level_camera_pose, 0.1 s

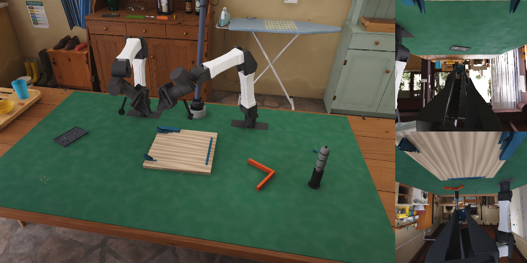R -225 735 1174, 82 51 -25, 19 17 97, 15. L -171 709 1165, -86 49 12, -24 -19 -95, 26. Camera 916, 0 58 82, 100 0 0
R444684544582551475519517597015 L457677541414549512476481405026

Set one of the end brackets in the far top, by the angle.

R444684544582551475519517597010 L457678541414549512476481405026
